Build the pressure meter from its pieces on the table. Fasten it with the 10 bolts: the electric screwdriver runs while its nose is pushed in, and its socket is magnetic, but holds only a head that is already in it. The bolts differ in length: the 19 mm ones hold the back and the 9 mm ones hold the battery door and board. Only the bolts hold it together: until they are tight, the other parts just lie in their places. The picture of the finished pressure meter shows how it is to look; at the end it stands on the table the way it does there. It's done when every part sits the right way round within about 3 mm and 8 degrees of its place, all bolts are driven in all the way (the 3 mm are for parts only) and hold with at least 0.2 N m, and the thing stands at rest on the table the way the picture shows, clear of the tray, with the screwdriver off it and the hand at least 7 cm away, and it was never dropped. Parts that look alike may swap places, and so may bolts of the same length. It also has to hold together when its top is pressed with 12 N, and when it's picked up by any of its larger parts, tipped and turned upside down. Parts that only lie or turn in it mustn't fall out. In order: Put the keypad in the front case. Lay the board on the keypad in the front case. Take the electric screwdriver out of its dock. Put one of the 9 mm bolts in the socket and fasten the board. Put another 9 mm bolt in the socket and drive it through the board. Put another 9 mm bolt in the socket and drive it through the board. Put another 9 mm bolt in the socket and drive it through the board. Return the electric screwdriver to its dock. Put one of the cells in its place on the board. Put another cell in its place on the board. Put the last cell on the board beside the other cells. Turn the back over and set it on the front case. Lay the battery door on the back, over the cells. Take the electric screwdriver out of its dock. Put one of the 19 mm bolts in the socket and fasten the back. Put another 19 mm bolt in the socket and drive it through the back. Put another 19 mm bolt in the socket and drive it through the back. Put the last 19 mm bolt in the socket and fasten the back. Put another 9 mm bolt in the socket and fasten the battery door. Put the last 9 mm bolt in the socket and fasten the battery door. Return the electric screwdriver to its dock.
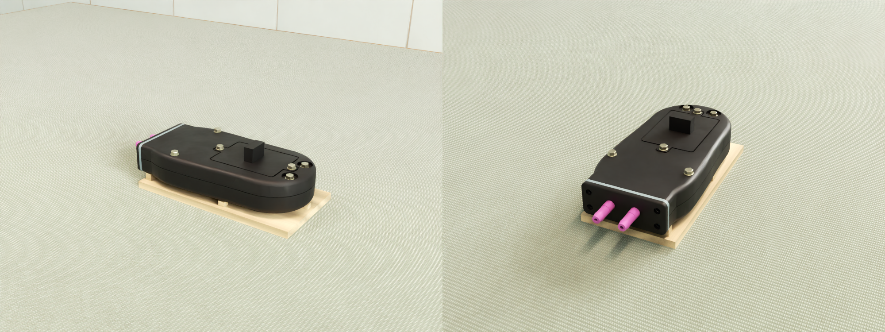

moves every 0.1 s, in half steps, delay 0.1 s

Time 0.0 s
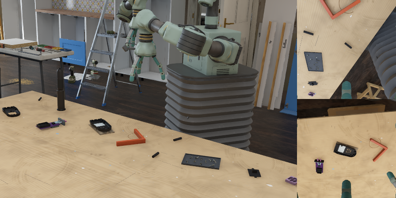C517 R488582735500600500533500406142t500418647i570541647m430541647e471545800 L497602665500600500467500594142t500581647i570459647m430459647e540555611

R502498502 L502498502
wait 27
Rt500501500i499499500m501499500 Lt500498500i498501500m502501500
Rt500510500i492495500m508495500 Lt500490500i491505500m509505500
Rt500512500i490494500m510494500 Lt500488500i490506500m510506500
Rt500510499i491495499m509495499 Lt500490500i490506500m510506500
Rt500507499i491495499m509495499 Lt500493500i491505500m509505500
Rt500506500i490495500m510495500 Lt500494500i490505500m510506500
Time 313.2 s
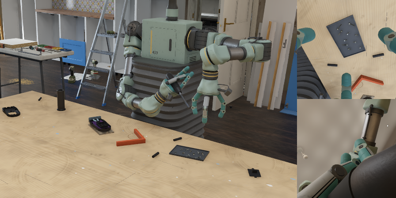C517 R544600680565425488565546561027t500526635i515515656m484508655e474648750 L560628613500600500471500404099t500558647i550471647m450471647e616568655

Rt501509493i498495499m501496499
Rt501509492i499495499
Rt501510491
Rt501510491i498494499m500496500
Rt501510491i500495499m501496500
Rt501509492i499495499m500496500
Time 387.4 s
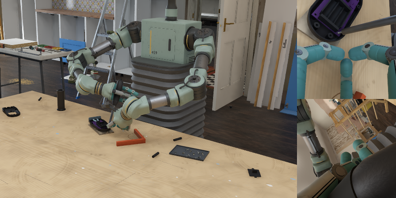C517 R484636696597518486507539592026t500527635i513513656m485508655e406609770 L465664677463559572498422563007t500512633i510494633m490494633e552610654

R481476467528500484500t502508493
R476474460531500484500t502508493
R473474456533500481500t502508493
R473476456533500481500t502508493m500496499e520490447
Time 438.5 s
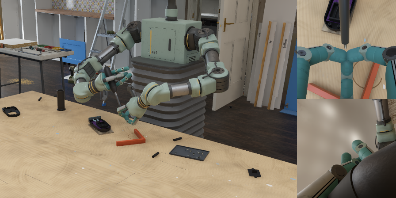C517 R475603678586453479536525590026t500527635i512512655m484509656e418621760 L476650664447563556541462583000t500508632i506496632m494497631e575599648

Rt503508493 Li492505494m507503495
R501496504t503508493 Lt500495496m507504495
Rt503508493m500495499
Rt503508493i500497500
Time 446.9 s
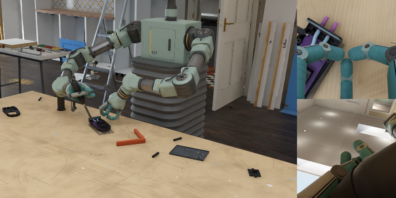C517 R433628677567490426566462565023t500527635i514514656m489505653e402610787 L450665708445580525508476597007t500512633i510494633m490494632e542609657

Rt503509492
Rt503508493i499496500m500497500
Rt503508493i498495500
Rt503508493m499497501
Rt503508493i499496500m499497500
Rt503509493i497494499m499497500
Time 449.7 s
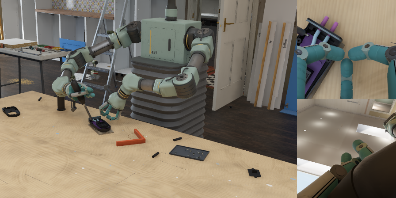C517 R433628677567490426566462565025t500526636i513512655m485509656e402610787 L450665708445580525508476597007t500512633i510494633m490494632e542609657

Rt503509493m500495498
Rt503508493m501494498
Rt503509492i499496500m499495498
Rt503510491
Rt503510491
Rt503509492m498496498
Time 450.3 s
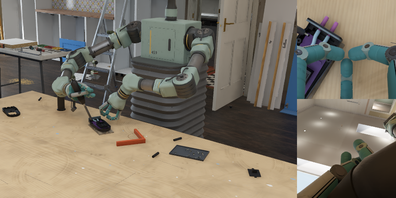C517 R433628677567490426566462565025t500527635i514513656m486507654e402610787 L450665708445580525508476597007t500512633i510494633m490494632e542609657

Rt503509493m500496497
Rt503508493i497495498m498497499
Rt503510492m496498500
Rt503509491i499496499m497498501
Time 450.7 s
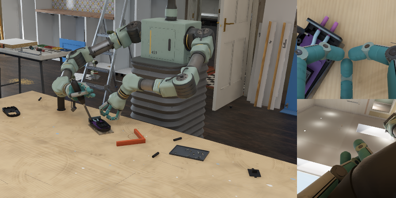C517 R433628677567490426566462565021t500526636i511512655m487506652e402610787 L450665708445580525508476597007t500512633i510494633m490494632e542609657

Rt503509491m496499501
Rt503510491i500496499m498498501
Rt503508493i500496500m497498501
Rt503508493i500496500m499497501
Rt503508493i501497500m500497501
Rt503508493m501497500
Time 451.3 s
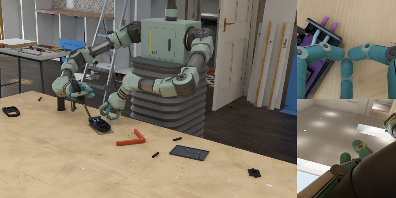C517 R433628677567490426566462565025t500528634i512512655m484507655e402610787 L450665708445580525508476597007t500512633i510494633m490494632e542609657

Rt503508493
Rt503508493
Rt503508493i500497500m502496500
Rt503508493
Rt503509493m501497500
Rt503509493i500497500m500497500
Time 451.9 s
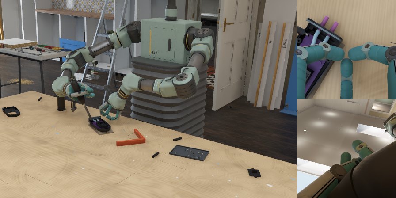C517 R433628677567490426566462565025t500524638i513512655m483510656e402610787 L450665708445580525508476597007t500512633i510494633m490494632e542609657

Rt503509492
Rt503510491i500497500
Rt503510491
Rt503509492m504493498
Rt503509492m505493498
Rt503509492i498496499m503494498
Rt503509493m501495499
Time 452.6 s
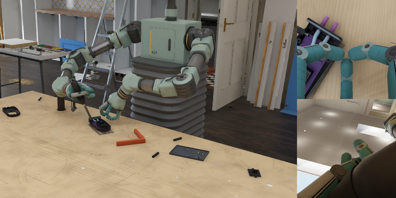C517 R433628677567490426566462565024t500525636i512512655m485508655e402610787 L450665708445580525508476597007t500512633i510494633m490494632e542609657

Rt503508493
R504500501502500500500t503509492
Rt503509491m500495499
R504502501t503509492
R502500500t503509493
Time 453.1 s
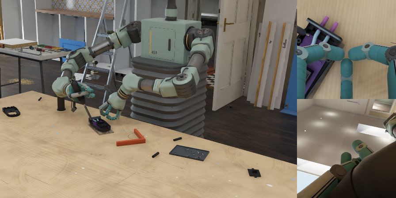C517 R433628677567490426566462565025t500527634i512512655m485507655e403611787 L450665708445580525508476597007t500512633i510494633m490494632e542609657

R502500500t503508493m501495499
R502500500t503509492i500497500m500496500
R502500500t503509492
Rt503509493
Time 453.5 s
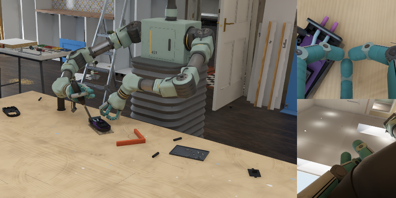C517 R433629677567490426566462565026t500527635i513513655m485508655e403611786 L450665708445580525508476597007t500512633i510494633m490494632e542609657

R502498500t503508493
R500500498t503509492
Rt503510491
R500498500500500502500t503509492
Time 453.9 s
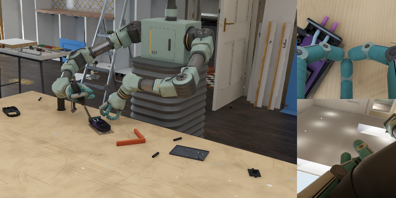C517 R433629676567490426566462565026t500526635i513513656m484508656e403611786 L450665708445580525508476597007t500512633i510494633m490494632e542609657

R511494506498500509500t503510492
R523490514491500518500t503509492m502495499
R537488521487500527500t503509492
R546486526484500534500t503510491
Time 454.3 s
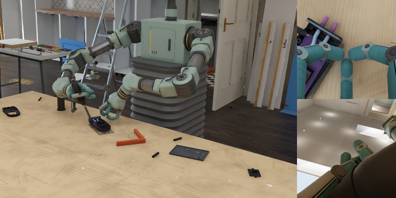C517 R435629678567491427568468566025t500527635i513513656m485508656e403611788 L450665708445580525508476597007t500512633i510494633m490494632e542609657

R552488528483500536500t503509492i499495499
R552490528483500536500t503509493m501496499
R552496526482498534500t503509493
R548498525483498530500t503509492
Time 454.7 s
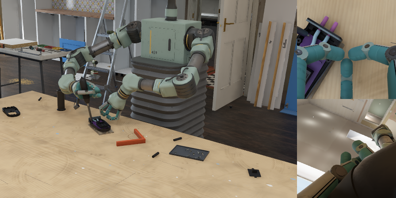C517 R443628682568496427572487568022t500524638i511512655m486507655e402610793 L450665709445580525508476597007t500512633i510494633m490494632e542609657

R541500523487498525500t503510491
R534500518490500522500t503510491
R523498512t503510491i501495500
Rt503509492
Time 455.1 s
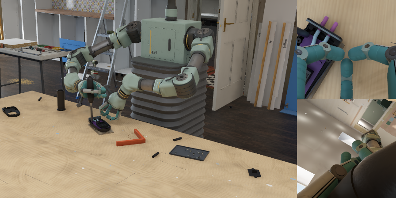C517 R448629685569500427573500569024t500527635i512512655m486507655e402611796 L450665709445580525508476597007t500512633i510494633m490494632e542609657

Rt503509492i501496500m499497500
Rt503509493
Rt503508493
Rt503509492i500497500
Rt503509491
Rt503509492
R504498501t503509493
R504500501t503508493
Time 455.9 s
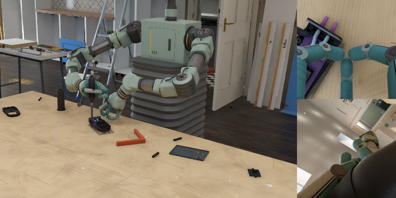C517 R448629685569500427573501569026t500527635i514512656m484508656e402611796 L450665708445580525508476597007t500512633i510494633m490494632e542609657

R504504501t503509492
R504506501t503509492i498496499
R504508501t503508493m500495499
R502510502t503508493e500502492
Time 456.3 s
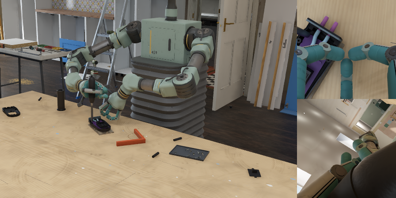C517 R449629685569501427573501569025t500527635i512512655m485508655e402611796 L450665709445580525508476597007t500512633i510494633m490494632e542609657

R502510502t503509493
Rt503509493m500496500
R502510502t503510491m501496500
Rt503510491m501496500
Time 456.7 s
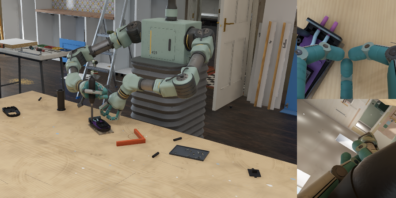C517 R449630685569501427573502569025t500525637i512512655m483509656e402610795 L450665708445580525508476597007t500512633i510494633m490494632e541609657

R502510502t503510491i501497500
R502510502t503510492
R502512502t503509492m505493498
R503512504t503510491m506492497 L502498500
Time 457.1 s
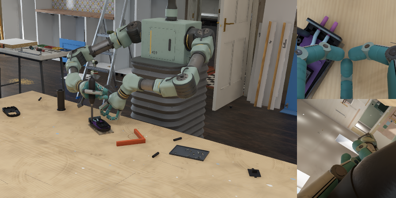C517 R449631685569502428572502569025t500526636i512513655m484508656e402610795 L450665709445580525508476597007t500512633i510494633m490494632e541609657

R501514504t503510491i501496500 L502498500500500498500
R501514504t503509492m500496499
R500514502t503508493
R500516502t503509493m499497500
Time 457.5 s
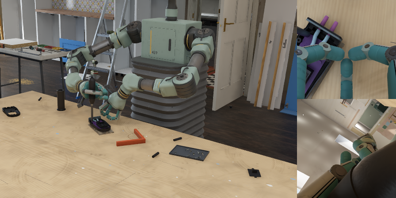C517 R449631685569502428572502569025t500527635i513513655m486507655e401610795 L450665708446580525508476597007t500512633i510494633m490494632e541609657

R502518502t503508493
Rt503510491
R501520504t503510491m500496499
R501520504t503509492
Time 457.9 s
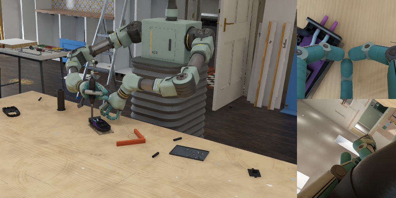C517 R449631685569503428572502569025t500527635i513513655m485507655e401610795 L450665708446580525508476597007t500512633i510494633m490494632e541609657

R499522504t503508493i501495500m500497500
Rt503508493
R499524504t503508493m501497500
Rt503509493
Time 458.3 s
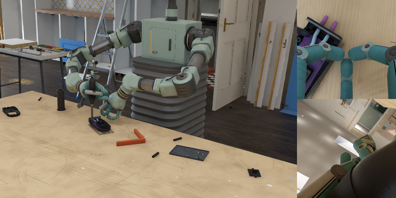C517 R449631685569503428572502569027t500527635i513513656m483508656e401610795 L450665708446580525508476597007t500512633i510494633m490494632e541609657

Rt503509493
R499524504t503510491
Rt503510491i501494500
Rt503510491
